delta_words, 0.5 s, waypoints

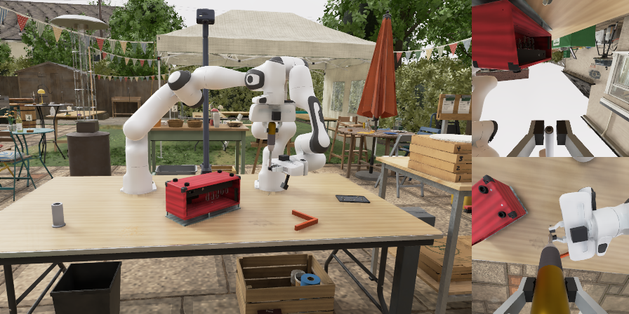R 158 152 1392, -1 100 3, 97 0 25, 34. L 168 326 1399, -88 5 -47, 47 0 -88, 14. Camera 1281, 0 19 98, 100 -2 0

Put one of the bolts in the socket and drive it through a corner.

R left 6 up 20 near 1 tipaway 0 close 10 L right 19 up 1 away 9 tipright 1 close 3
